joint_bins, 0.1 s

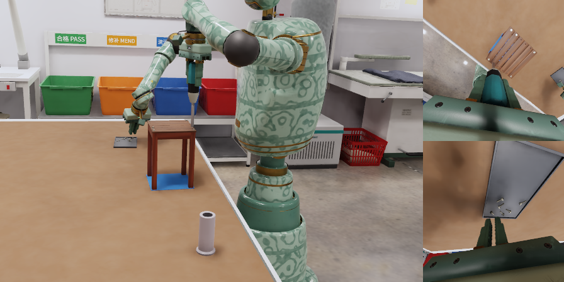R joints 96 33 -134 85 -136 76 -65, 527 -353 41, 17 -47 -87, 94 35 0, 8. L joints 105 49 -74 127 -120 130 61, 360 188 353, -1 -1 -100, 46 -89 0, 34. Torso joints 330. Base. Camera 620 1620 588, -21 -94 -28, -98 21 5

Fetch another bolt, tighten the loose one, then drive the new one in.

127 128 128 127 128 127 128 21 128 128 128 128 128 128 128 0 128 128 128 128
